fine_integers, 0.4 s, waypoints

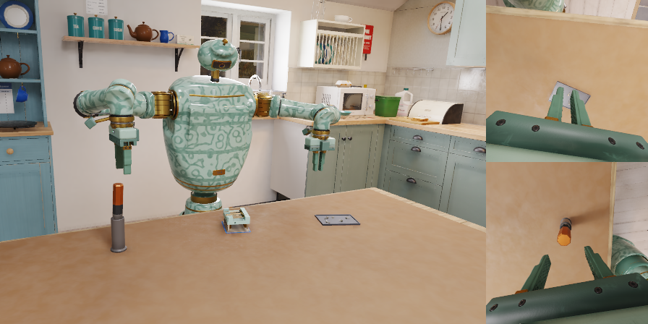R 489 -478 256, 0 0 -100, -100 -8 0, 62. L 467 282 183, 1 0 -100, 17 99 0, 14. Base. Camera 1618 -724 549, -84 49 -23, 49 87 4
48906,-47821,25631,-23074,21309,22,6195,46714,28237,18341,2599,31234,18,1400,0,0,0

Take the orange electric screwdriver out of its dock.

48844,-51001,25524,-22153,22385,-59,6195,46723,28241,18337,2601,31238,24,1400,0,1,1
